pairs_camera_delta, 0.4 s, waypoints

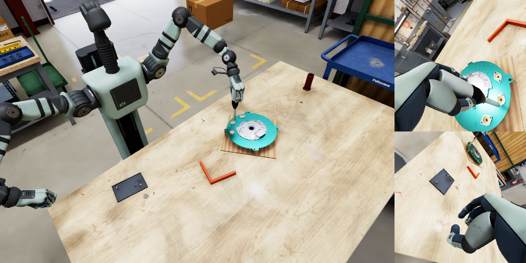R -548 268 890, 7 69 72, 92 -33 23, 7, tips 14 25 91, 15 54 92, 6 36 62, -8 34 55. L 192 -165 1225, 5 73 68, -43 -60 67, 27, tips 13 -19 104, 20 -59 105, 5 -58 105, -8 -36 47. Base. Camera 983, -7 -69 -72

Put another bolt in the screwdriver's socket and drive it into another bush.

R: position x=+0 y=+0 z=+0 thumb thumb_x=+0 thumb_y=+0 thumb_z=+0 index index_x=+0 index_y=+1 index_z=+0 middle middle_x=+0 middle_y=+0 middle_z=-1 ring ring_x=+0 ring_y=+0 ring_z=+0 | L: position x=+0 y=+1 z=+1 grip=-15 thumb thumb_x=+3 thumb_y=-29 thumb_z=-11 index index_x=-2 index_y=+15 index_z=-4 middle middle_x=+0 middle_y=+14 middle_z=-5 ring ring_x=+0 ring_y=+0 ring_z=+0 | base forward=+0 left=+0 turn_left=+0.0
